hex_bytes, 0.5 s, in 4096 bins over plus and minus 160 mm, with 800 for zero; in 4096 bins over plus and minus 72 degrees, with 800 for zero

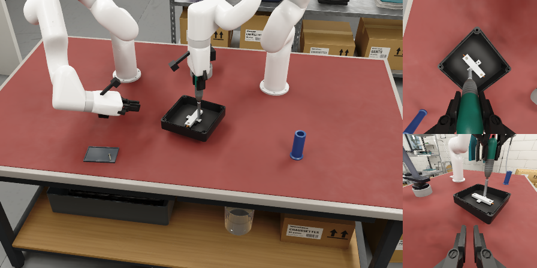R -255 994 1341, 91 32 27, 29 0 -96, 12. L -9 885 1342, -1 100 -1, -37 0 93, 30. Camera 1869, 0 64 76, 100 0 0

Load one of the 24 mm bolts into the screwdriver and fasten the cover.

800800800800800800DD78037FE829800800800FF6
